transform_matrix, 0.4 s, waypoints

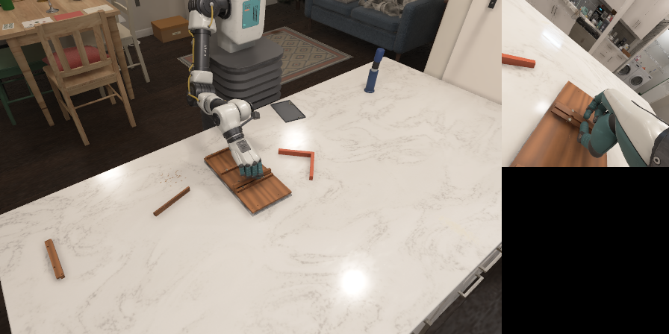R 601 -372 36, 19 0 -98, 98 -6 19, 0, tips 18 35 107, 19 55 108, 6 44 67, -10 42 59, -21 41 53. Base. Camera 1267 -866 832, -60 44 -67, 59 80 -1
matrix: 0.058 0.980 0.192 0.601 0.998 -0.059 -0.002 -0.372 0.009 0.191 -0.981 0.036; gripper: 0.000; thumb: 0.018 0.035 0.107; index: 0.019 0.055 0.108; middle: 0.006 0.044 0.067; ring: -0.010 0.042 0.059; little: -0.021 0.041 0.053
base: 0.000 0.000 0.000

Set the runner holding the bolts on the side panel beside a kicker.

matrix: 0.059 0.995 0.080 0.604 0.998 -0.060 0.001 -0.372 0.006 0.079 -0.997 0.031; thumb: 0.018 0.038 0.105; index: 0.020 0.052 0.107; ring: -0.010 0.041 0.060
